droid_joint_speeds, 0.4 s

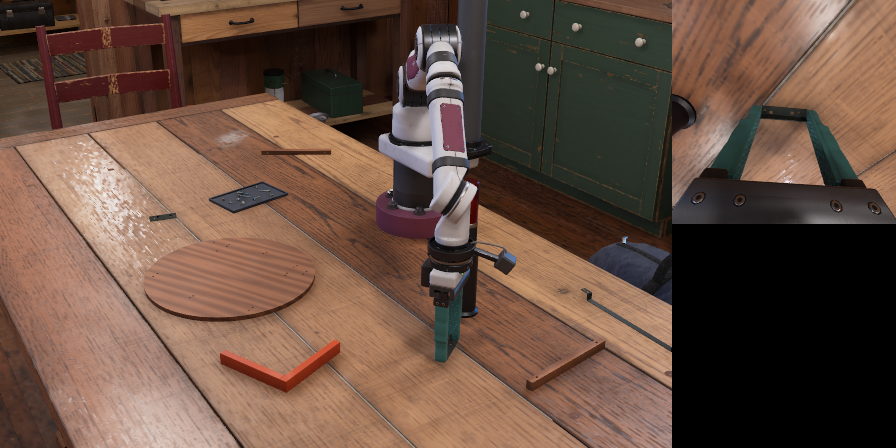R joints -60 58 74 -15 57 99, 247 434 780, 0 0 -100, 81 58 0, 55. Camera 964 1347 1509, -45 -79 -41, -86 50 -2

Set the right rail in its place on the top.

[0.26, -0.30, 0.28, -0.01, 0.02, -0.27, 0.44]
